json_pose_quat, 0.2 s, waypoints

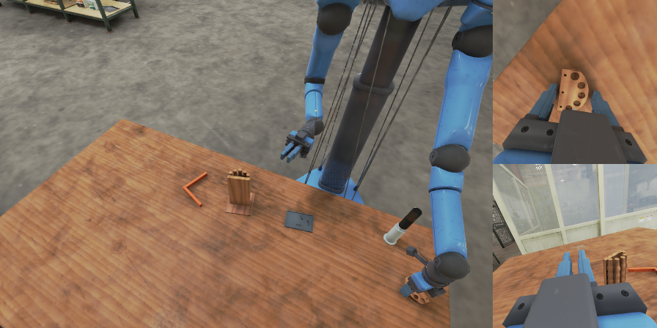R 458 -215 1038, 98 -20 4, -20 -98 1, 16. L 616 338 777, 1 3 -100, 63 -78 -2, 68. Base. Camera 1081 -73 1724, -59 -29 -76, -43 90 -1
{"right": {"position": [0.458, -0.215, 1.038], "rotation": [0.076, 0.689, -0.068, 0.718], "gripper": 0.016}, "left": {"position": [0.616, 0.338, 0.777], "rotation": [0.014, -0.943, -0.332, -0.011], "gripper": 0.068}, "base": [0.000, 0.000, 0.000]}

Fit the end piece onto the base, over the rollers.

{"left": {"position": [0.616, 0.338, 0.774], "rotation": [0.015, -0.942, -0.334, -0.012]}}
